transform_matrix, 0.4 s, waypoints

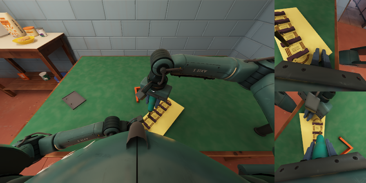R 353 -69 164, 1 1 -100, 50 86 1, 35. L 250 -63 27, 1 -77 -63, -100 -1 0, 9. Base. Head 0 48. Camera 108 0 515, 67 0 -74, 0 -100 0
right matrix: -0.864 0.504 0.008 0.353 0.504 0.864 0.005 -0.069 -0.004 0.008 -1.000 0.164; gripper: 0.035
left matrix: 0.003 -1.000 0.008 0.250 -0.635 -0.008 -0.773 -0.063 0.773 -0.003 -0.635 0.027; gripper: 0.009
base: 0.000 0.000 0.000
head: -0.001 0.836

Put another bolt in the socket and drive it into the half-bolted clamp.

right matrix: -0.864 0.504 0.008 0.353 0.504 0.864 0.005 -0.069 -0.004 0.008 -1.000 0.159; gripper: 0.001
left matrix: 0.004 -1.000 0.008 0.250 -0.637 -0.008 -0.771 -0.062 0.771 -0.002 -0.637 0.024; gripper: 0.010
head: -0.004 0.835
